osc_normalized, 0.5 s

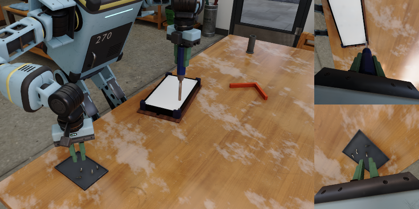R 451 -510 58, -1 0 -100, -58 -82 0, 15. L 546 -88 246, 0 -1 -100, 99 -13 0, 30. Base. Camera 1008 -854 645, -50 67 -55, 80 60 0

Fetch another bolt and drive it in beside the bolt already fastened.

[-0.001, -0.005, -0.035, 0.000, 0.000, 0.000, 0.74, 0.000, 0.000, 0.000, 0.000, 0.000, 0.000, 1.00, 0.000, 0.000, 0.000]
